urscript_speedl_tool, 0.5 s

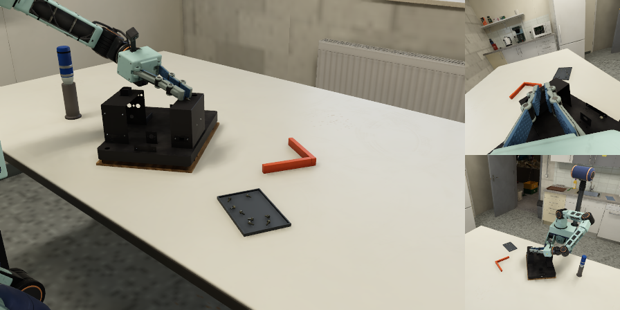R -124 358 1135, 74 27 -62, -64 0 -76, 13. Base. Camera 514, 0 42 91, 100 0 0

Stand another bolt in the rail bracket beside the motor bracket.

speedl(in_tool([0.004, 0.000, 0.010, 0.00, 0.00, 0.00]), a=5)
rq_move(231)
set_base([0.000, 0.000, 0.000])
